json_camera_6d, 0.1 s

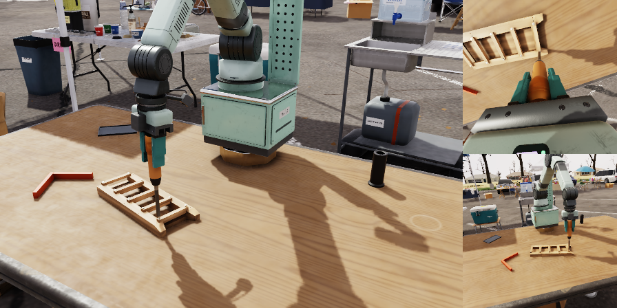R -182 11 1021, -4 93 36, 69 28 -67, 34. Camera 616, 0 -92 -40
{"arm": {"position": [-0.182, 0.011, 1.021], "rotation": [0.725, -0.219, 0.653, 0.688, 0.284, -0.668], "gripper": 0.034}}

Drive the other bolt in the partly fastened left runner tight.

{"arm": {"position": [-0.183, 0.011, 1.021], "rotation": [0.725, -0.220, 0.652, 0.688, 0.286, -0.667], "gripper": 0.000}}
